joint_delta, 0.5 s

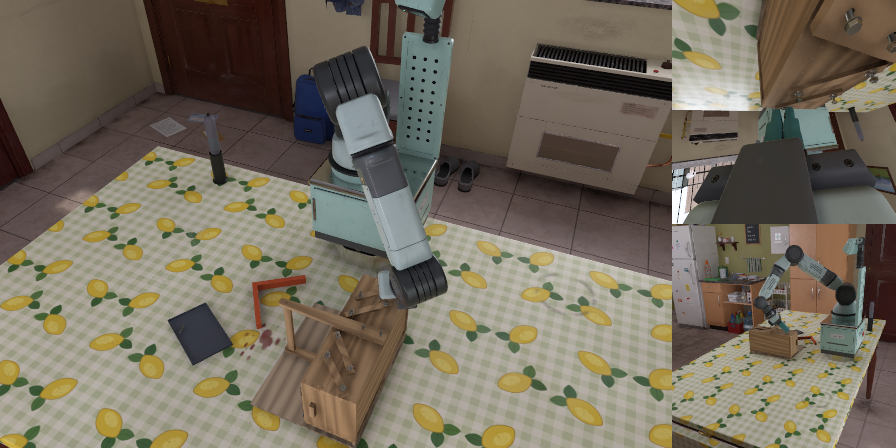R joints -15 49 25 101 -13 75 17, 289 165 945, -57 -33 -75, 50 -87 0, 6. Camera 1009 379 1735, -69 -33 -64, -42 91 -2

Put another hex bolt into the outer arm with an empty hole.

R499505497509498489501494
